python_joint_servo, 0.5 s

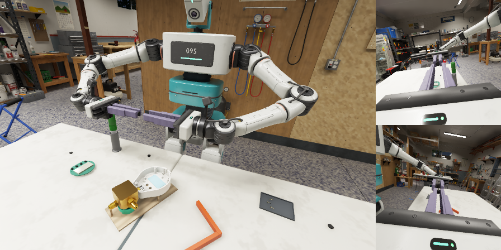R joints 64 57 -87 90 -2 56 -112, 463 -85 289, 0 100 0, 100 0 0, 10. L joints 63 44 -85 93 -6 41 -109, 461 -29 289, 0 -100 0, -100 0 0, 23. Torso joints 404. Base. Camera 933 280 540, -84 -30 -45, -36 93 4
right.servo_j([1.122, 0.993, -1.521, 1.577, -0.035, 0.984, -1.957])
right.gripper.move(0.010)
left.servo_j([1.095, 0.765, -1.477, 1.623, -0.103, 0.719, -1.905])
left.gripper.move(0.023)
torso.move(0.404)
base.move(0.000, 0.000, 0.000)

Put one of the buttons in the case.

right.gripper.move(0.008)
left.servo_j([1.102, 0.705, -1.471, 1.623, -0.108, 0.656, -1.881])
